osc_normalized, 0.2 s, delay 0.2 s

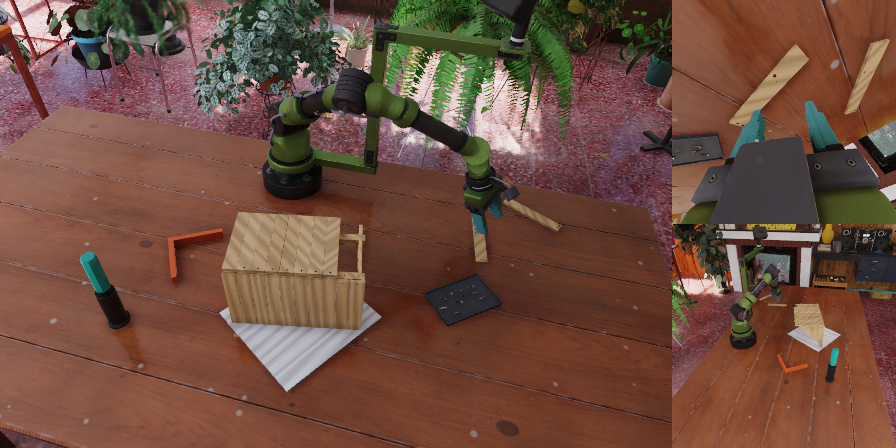R 81 546 60, -4 36 -93, -87 45 21, 56. Camera 1028 377 887, -70 -17 -70, -25 97 2

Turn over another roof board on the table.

[0.048, -0.021, -0.007, -0.156, 0.062, -0.386, -0.03]
